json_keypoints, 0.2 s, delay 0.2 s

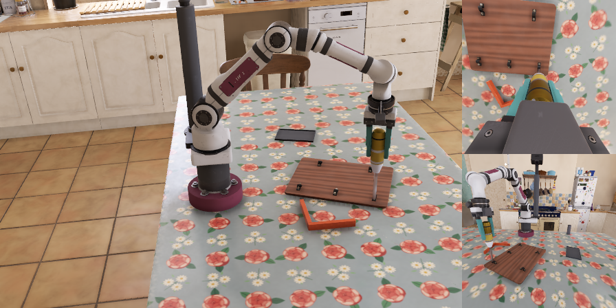R 469 -104 169, 4 8 -100, 92 -40 0, 36. Camera 45 -1306 819, 1 89 -46, 100 -4 -7
{"arm": {"points": [464.6, -112.6, 288.4, 443.4, -92.3, 168.7, 494.9, -114.9, 168.9]}}

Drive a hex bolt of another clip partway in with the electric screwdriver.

{"arm": {"points": [462.1, -112.2, 288.9, 445.7, -94.0, 169.2, 488.1, -112.6, 169.5]}}
